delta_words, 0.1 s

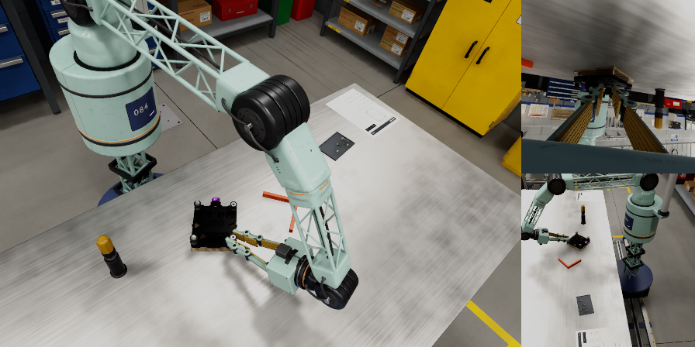R 16 944 520, -75 37 55, -59 0 -81, 23. Base. Camera 1011, 7 76 64, 100 -9 0

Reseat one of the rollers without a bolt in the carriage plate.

R left 1 down 5 tipaway 0 close 13 B500500500
